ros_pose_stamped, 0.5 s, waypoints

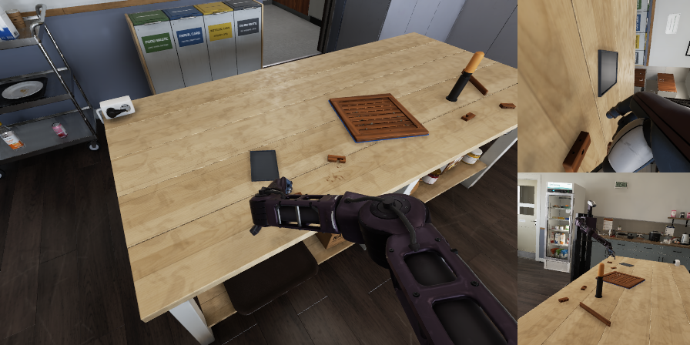R 580 61 808, 42 -57 -70, 81 59 0, 61, tips 13 -11 103, 13 89 104, 6 37 62, -9 33 55, -18 33 50. Base. Head 16 47. Camera 128 22 1396, 65 19 -73, 28 -96 0
pose: {position: {x: 0.5801, y: 0.0608, z: 0.8082}, orientation: {x: 0.418, y: 0.823, z: -0.172, w: 0.344}}
gripper: {position: 0.0609}
thumb: {thumb_x: 0.0126, thumb_y: -0.0107, thumb_z: 0.1031}
index: {index_x: 0.0130, index_y: 0.0891, index_z: 0.1038}
middle: {middle_x: 0.0057, middle_y: 0.0366, middle_z: 0.0622}
ring: {ring_x: -0.0087, ring_y: 0.0333, ring_z: 0.0555}
little: {little_x: -0.0177, little_y: 0.0326, little_z: 0.0500}
base: {forward: 0.0000, left: 0.0000, turn_left: 0.000}
head: {pan: 0.286, tilt: 0.820}

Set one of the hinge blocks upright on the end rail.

pose: {position: {x: 0.5989, y: 0.0452, z: 0.7894}, orientation: {x: 0.414, y: 0.825, z: -0.171, w: 0.344}}
gripper: {position: 0.0483}
thumb: {thumb_x: 0.0126, thumb_y: -0.0012, thumb_z: 0.1049}
index: {index_x: 0.0131, index_y: 0.0793, index_z: 0.1058}
middle: {middle_x: 0.0057, middle_y: 0.0366, middle_z: 0.0623}
little: {little_x: -0.0175, little_y: 0.0326, little_z: 0.0501}
